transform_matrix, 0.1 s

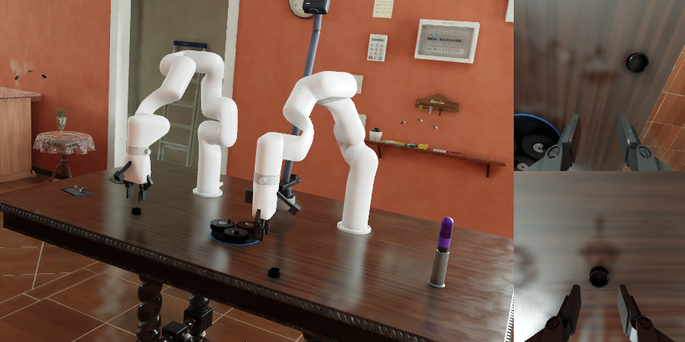R 480 -369 78, 0 0 -100, 0 -100 0, 48. L 581 202 107, -1 -1 -100, 98 20 -1, 48. Camera 1949 877 649, -86 -45 -23, -48 88 9
right matrix: 1.000 -0.004 0.001 0.480 -0.004 -1.000 -0.001 -0.369 0.001 0.001 -1.000 0.078; gripper: 0.048
left matrix: -0.204 0.979 -0.008 0.581 0.979 0.204 -0.010 0.202 -0.008 -0.010 -1.000 0.107; gripper: 0.048

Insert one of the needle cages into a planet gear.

right matrix: 1.000 -0.003 0.001 0.480 -0.003 -1.000 0.000 -0.369 0.001 0.000 -1.000 0.078
left matrix: -0.094 0.996 -0.009 0.610 0.996 0.094 -0.004 0.244 -0.003 -0.009 -1.000 0.108
